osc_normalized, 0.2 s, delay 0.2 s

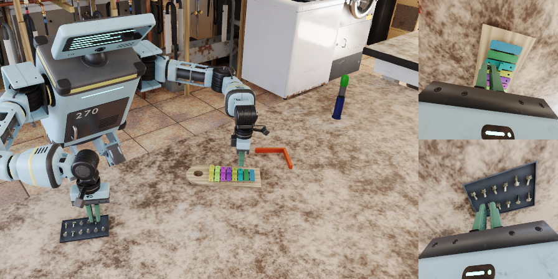R 537 -229 36, 0 0 -100, -48 -88 0, 10. L 606 343 56, 0 0 -100, 75 -66 0, 7. Base. Camera 1482 -535 915, -66 54 -53, 62 78 3

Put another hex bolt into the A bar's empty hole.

[0.000, 0.000, 0.000, 0.000, 0.000, 0.000, 0.82, 0.001, 0.001, -0.001, 0.000, 0.000, 0.000, 1.00, 0.000, 0.000, 0.000]
